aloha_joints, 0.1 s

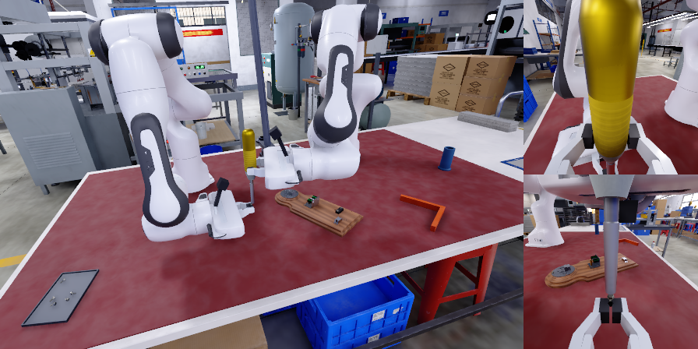R joints -14 35 7 137 81 87 9, 460 -201 94, 0 100 0, 100 0 0, 3. L joints 42 32 -4 113 111 79 34, 461 -183 223, -26 -96 1, -96 26 0, 33. Camera 1099 -320 519, -87 22 -44, 28 96 -6
[0.733, 0.555, -0.063, 1.972, 1.943, 1.371, 0.587, 0.42, -0.252, 0.606, 0.124, 2.383, 1.412, 1.524, 0.163, 0.03]

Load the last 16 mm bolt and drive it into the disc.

[0.731, 0.562, -0.062, 1.969, 1.943, 1.374, 0.584, 0.00, -0.252, 0.605, 0.124, 2.384, 1.412, 1.524, 0.163, 0.07]
